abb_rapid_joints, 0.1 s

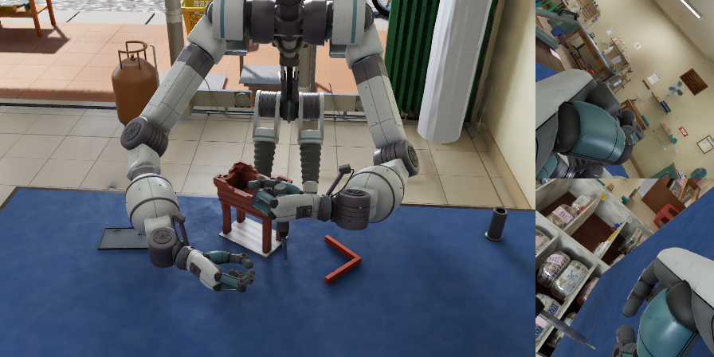R joints 70 31 -52 66 141 -43 -10, 842 -45 845, -24 96 -13, 97 24 -1, 4, tips 24 41 134, 27 75 135, 9 54 93. L joints 68 19 -29 80 119 -59 16, 776 -55 1051, -51 -86 4, -86 51 -7, 0, tips 46 -80 127, 30 -52 80, 7 -50 80. Torso joints 435. Base. Camera 1868 71 1803, -83 -7 -55, -8 100 0
T_ROB_R: MoveAbsJ [70.2,31.5,-51.9,66.1,141.1,-43.0,-9.6], vmax, fine, tool0;
T_ROB_R: g_MoveTo 3.7;
T_ROB_R: Set_thumb [24.3,40.5,133.5];
T_ROB_R: Set_index [26.9,75.4,135.1];
T_ROB_R: Set_middle [8.6,53.9,92.9];
T_ROB_L: MoveAbsJ [67.7,19.3,-29.4,79.7,119.3,-59.1,15.8], vmax, fine, tool0;
T_ROB_L: g_MoveTo 0.0;
T_ROB_L: Set_thumb [46.5,-79.6,126.6];
T_ROB_L: Set_index [29.7,-52.1,79.8];
T_ROB_L: Set_middle [7.2,-50.0,80.3];
Set_torso [435.2];
Set_base [0.0,0.0,0.0];

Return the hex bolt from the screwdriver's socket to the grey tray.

T_ROB_R: g_MoveTo 3.2;
T_ROB_R: Set_thumb [24.4,40.6,133.5];
T_ROB_R: Set_index [26.8,75.6,135.2];
T_ROB_R: Set_middle [8.6,53.9,93.0];
T_ROB_L: MoveAbsJ [69.4,17.2,-30.4,77.4,117.9,-58.4,15.8], vmax, fine, tool0;
T_ROB_L: Set_thumb [46.2,-80.9,125.8];
T_ROB_L: Set_index [30.5,-51.2,79.7];
T_ROB_L: Set_middle [7.2,-50.0,80.0];
Set_base [0.0,0.2,0.0];
